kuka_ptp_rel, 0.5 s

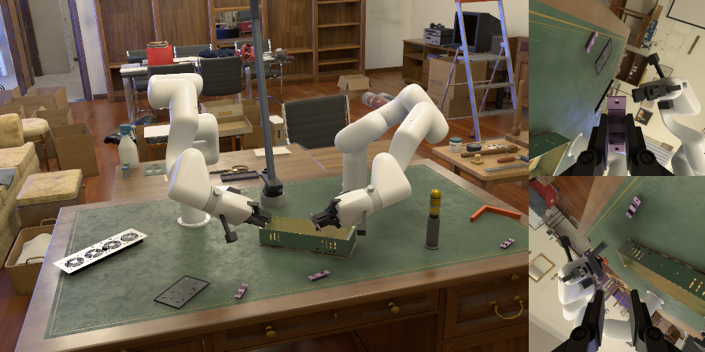R joints 4 13 -8 119 66 75 0, 542 -169 206, 0 87 -50, -64 -38 -67, 26. L joints -46 55 72 118 45 32 -13, 557 16 179, 0 -96 -27, 31 -25 92, 16. Camera 1867 -446 856, -91 20 -36, 24 97 -5

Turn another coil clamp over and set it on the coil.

R: PTP_REL {A1 -4.43, A2 12.25, A3 5.69, A4 -1.89, A5 17.90, A6 14.31, A7 -24.20}
L: PTP_REL {A1 -1.29, A2 9.26, A3 2.64, A4 -0.19, A5 5.26, A6 1.51, A7 -3.26}
L: GRIP(0.0)
